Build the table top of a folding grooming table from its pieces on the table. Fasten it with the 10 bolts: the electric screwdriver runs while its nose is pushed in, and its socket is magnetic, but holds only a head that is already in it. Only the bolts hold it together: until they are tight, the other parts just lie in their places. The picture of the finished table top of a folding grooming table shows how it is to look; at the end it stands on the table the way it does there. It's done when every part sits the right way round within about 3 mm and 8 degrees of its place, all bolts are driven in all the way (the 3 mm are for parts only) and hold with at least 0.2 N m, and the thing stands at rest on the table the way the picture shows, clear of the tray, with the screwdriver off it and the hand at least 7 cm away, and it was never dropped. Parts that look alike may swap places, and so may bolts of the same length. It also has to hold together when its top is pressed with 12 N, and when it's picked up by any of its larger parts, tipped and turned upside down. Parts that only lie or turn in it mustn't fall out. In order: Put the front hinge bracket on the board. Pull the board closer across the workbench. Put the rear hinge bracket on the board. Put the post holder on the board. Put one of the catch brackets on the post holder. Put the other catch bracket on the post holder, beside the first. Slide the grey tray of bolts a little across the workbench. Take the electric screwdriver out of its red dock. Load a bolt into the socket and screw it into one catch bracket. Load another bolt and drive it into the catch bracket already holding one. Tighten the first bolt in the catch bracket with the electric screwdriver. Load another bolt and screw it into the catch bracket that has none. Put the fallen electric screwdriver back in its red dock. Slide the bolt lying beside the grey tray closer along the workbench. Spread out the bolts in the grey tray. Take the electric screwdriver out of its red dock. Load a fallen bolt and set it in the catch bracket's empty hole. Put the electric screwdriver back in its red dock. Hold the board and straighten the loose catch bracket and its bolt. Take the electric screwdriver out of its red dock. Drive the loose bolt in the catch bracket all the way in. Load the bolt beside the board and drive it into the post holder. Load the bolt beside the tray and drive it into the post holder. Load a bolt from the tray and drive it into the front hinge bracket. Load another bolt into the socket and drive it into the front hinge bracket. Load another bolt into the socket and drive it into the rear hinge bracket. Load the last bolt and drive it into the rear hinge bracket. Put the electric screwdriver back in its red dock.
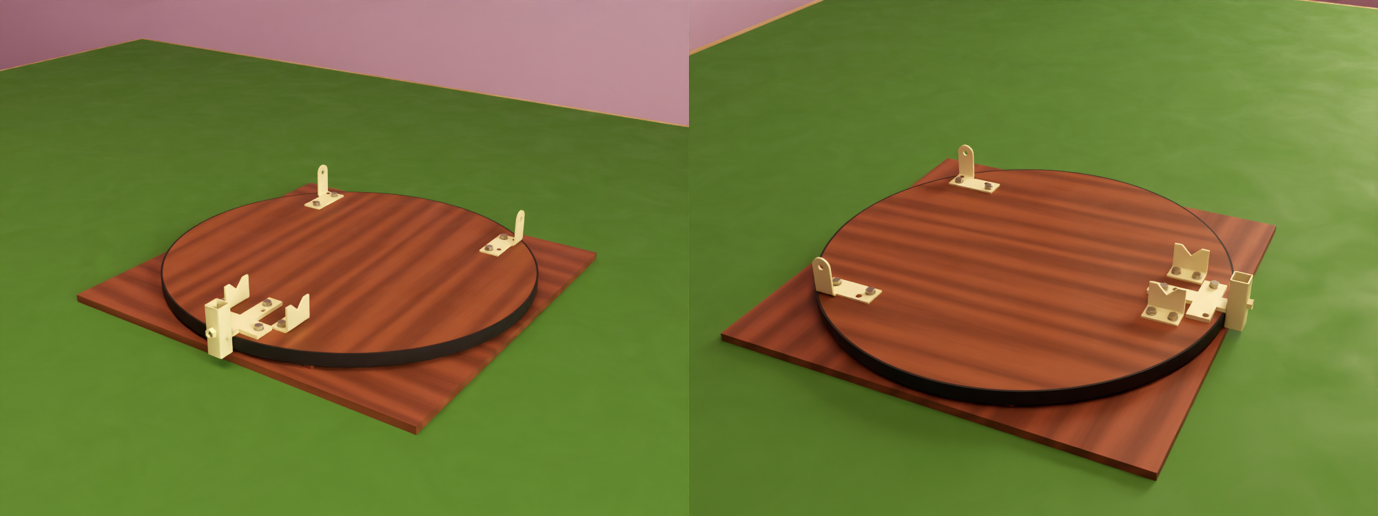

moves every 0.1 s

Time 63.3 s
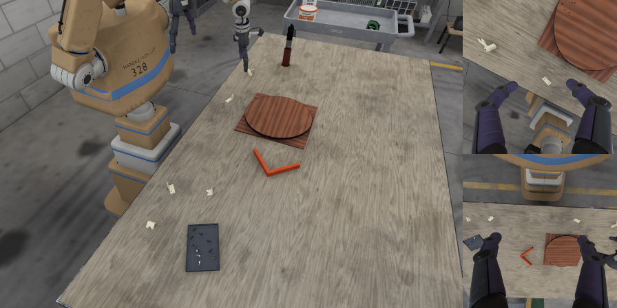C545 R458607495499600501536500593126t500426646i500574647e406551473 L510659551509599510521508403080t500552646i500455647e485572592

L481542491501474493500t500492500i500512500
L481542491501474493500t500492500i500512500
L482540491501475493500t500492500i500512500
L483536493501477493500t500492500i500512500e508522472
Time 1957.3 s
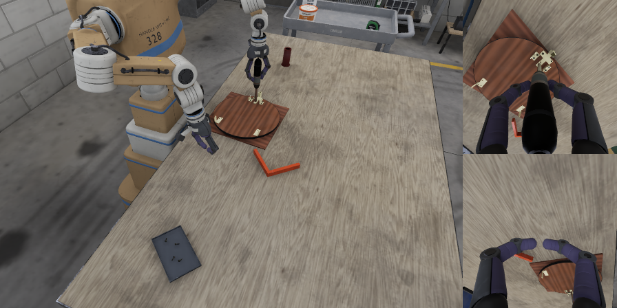C545 R478673432517599503433509574008t500487630i500512630e417587413 L525666536503600498592498540023t500520646i500479646e505577586

hold
L498504502
L498505502
hold
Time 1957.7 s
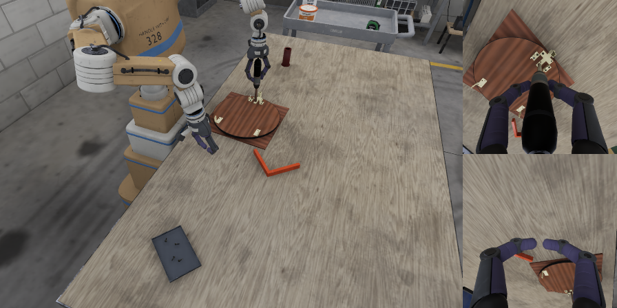C545 R478673432517599503433509574008t500487630i500512630e417587413 L525666536503600498592498540023t500520646i500479646e505577586

L499505502
hold
L499506503
hold
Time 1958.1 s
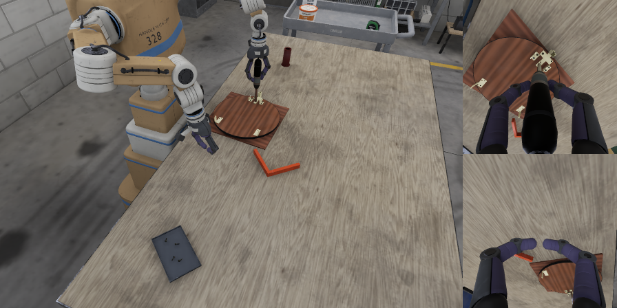C545 R478673432517599503433509574008t500487630i500512630e417587413 L525666536503600497592498540023t500520645i500479646e505577586

L498506502
hold
hold
hold
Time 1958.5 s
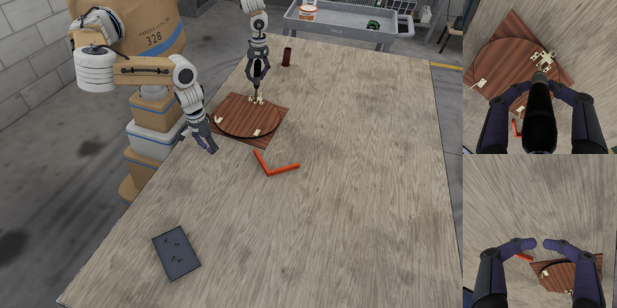C545 R478673432517599503433509574008t500487630i500512630e417587413 L525667536503600498592498540023t500520646i500479646e505577586

L498507503
hold
hold
hold
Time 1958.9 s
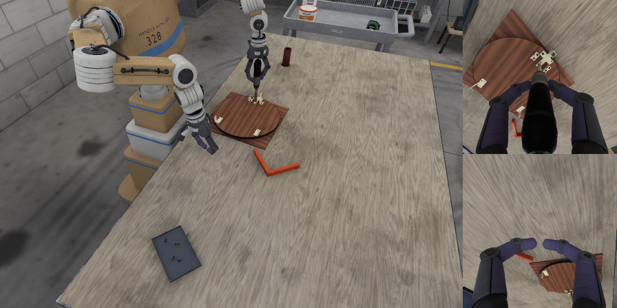C545 R478673432517599503433509574008t500487630i500512630e417587413 L525667536503600497592498540023t500520646i500480646e505577586

hold
hold
hold
hold
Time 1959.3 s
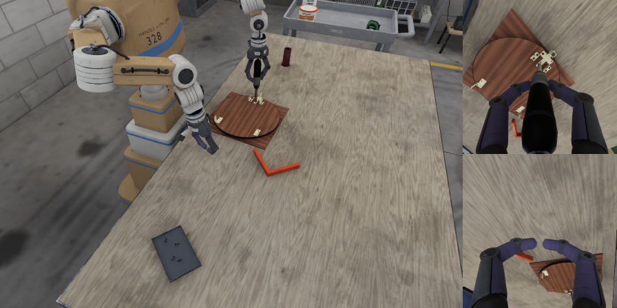C545 R478673432517599503433509574008t500487630i500512630e417587413 L525667536503600497592498540023t500520646i500480646e505577586

hold
hold
hold
hold
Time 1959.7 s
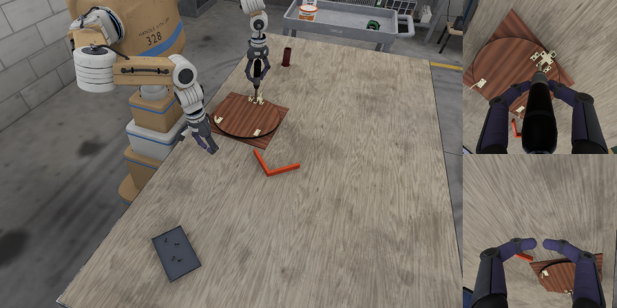C545 R478673432517599503433509574008t500487630i500512630e417587413 L525667536503600497592498540023t500520646i500480646e505577586

hold
hold
hold
hold
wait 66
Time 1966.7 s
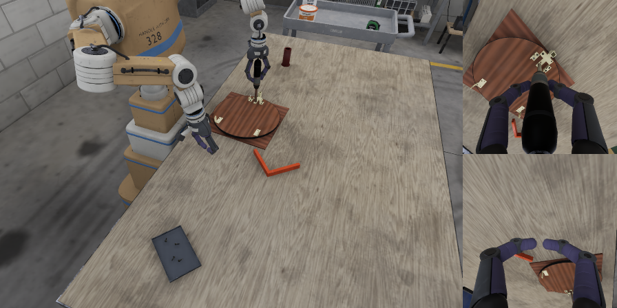C545 R478673432517599503433509574008t500487630i500512630e417587413 L525667536503600497592498540023t500520646i500480646e505577586

hold
hold
hold
hold
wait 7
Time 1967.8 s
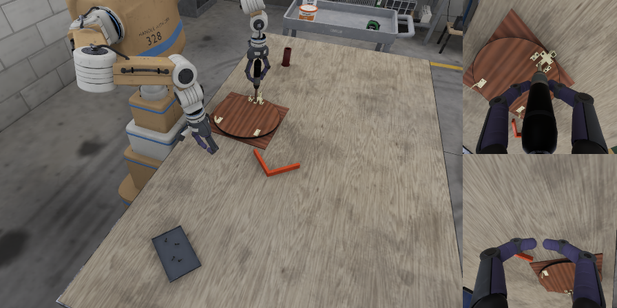C545 R478673432517599503433509574008t500487630i500512630e417587413 L525667536503600497592498540023t500520646i500480646e505577586

hold
hold
hold
hold
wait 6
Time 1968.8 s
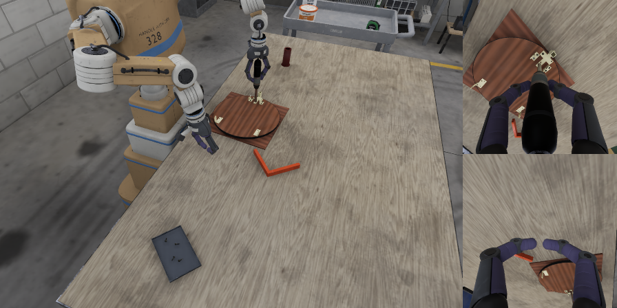C545 R478673432517599503433509574008t500487630i500512630e417587413 L525667536503600497592498540023t500520646i500480646e505577586

hold
hold
hold
hold
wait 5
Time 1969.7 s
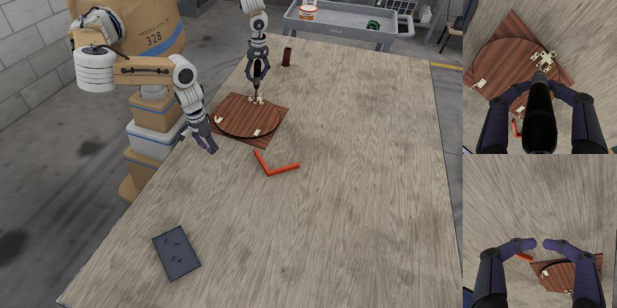C545 R478673432517599503433509574008t500487630i500512630e417587413 L525667536503600497592498540023t500520646i500480646e505577586

hold
hold
hold
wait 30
L499504503
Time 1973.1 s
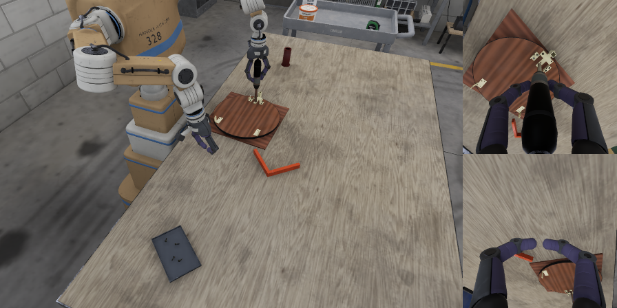C545 R478673432517599503433509574008t500487630i500512630e417587413 L525667536503600497592498540023t500520646i500480646e505577586

L499502503
L499498502
L498493502
L499488501
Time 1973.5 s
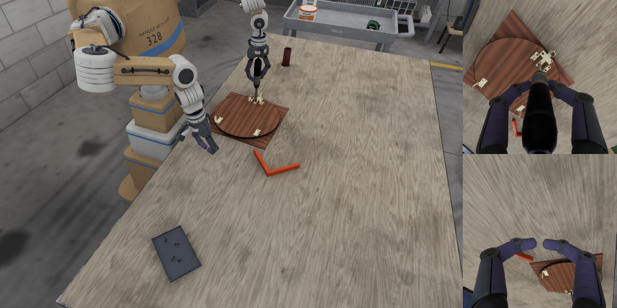C545 R478673432517599503433509574008t500487630i500512630e417587413 L525666536503600497592498540023t500520646i500480646e505576587

L500482500
L499477499
L499478499
L499483499
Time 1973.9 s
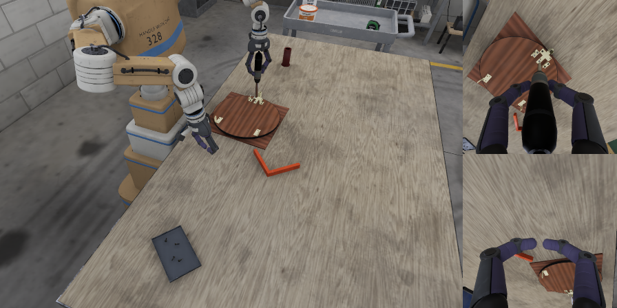C545 R478673432517599503433509574008t500487630i500512630e417587413 L525658535503600498592498540023t500520646i500480646e504572586

L499488500
hold
hold
hold
hold
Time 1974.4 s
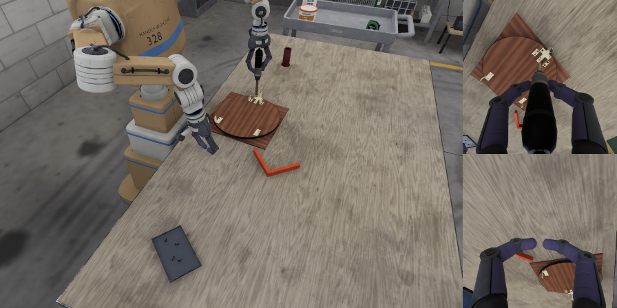C545 R478673432517599503433509574008t500487630i500512630e417587413 L525655535503600498592498539023t500520646i500480646e503570586

hold
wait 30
B500499500
B500494500
R499498501 L499497501 B500483500
